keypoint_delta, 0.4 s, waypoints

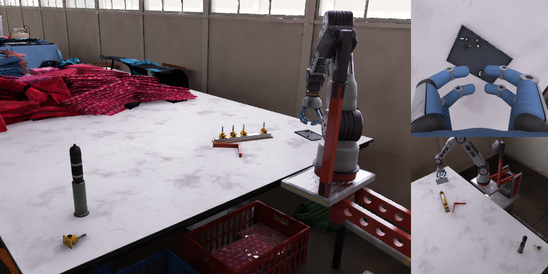R 556 567 1868, 2 100 2, 83 -1 -55, 24, tips 18 -23 131, 18 16 131, -18 16 131, -18 -16 131. Base. Camera 635, 1 33 94, 100 -2 0

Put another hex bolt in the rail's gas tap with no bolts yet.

R506549500514500499490500500t500507500i500496499m500496499r500504499
